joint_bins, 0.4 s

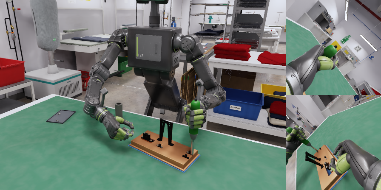R joints 58 -3 -61 34 119 -49 -3, 553 167 88, -51 78 -37, 86 50 -13, 4, tips 17 33 106, 18 61 108, 7 43 74, -10 40 66, -21 39 60. L joints 1 34 2 104 -25 -14 144, 572 364 215, 85 -52 5, -51 -85 -13, 0, tips 35 -63 103, 20 -36 70, 5 -35 70, -9 -31 65, -22 -29 63. Torso joints 390. Base. Camera 1270 567 562, -83 -42 -36, -46 89 1

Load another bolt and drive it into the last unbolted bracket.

128 128 128 129 128 128 128 13 128 128 128 128 128 128 128 128 128 128 128 128 128 128 128 128 129 128 129 129 127 128 0 128 128 128 128 128 128 128 128 127 128 128 128 128 128 128 128 128 128 128
